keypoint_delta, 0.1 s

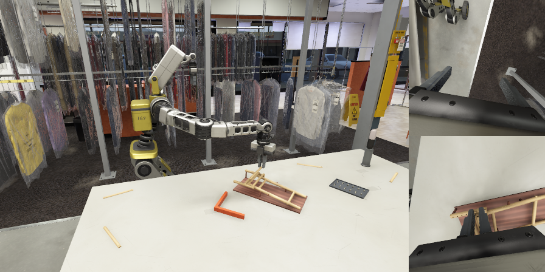R 283 532 1032, 0 100 0, 82 0 -57, 11. L -97 214 1909, 0 100 0, -26 0 96, 110. Base. Camera 630, -1 34 94, 100 2 0

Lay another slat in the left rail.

R502511498504500497496500503
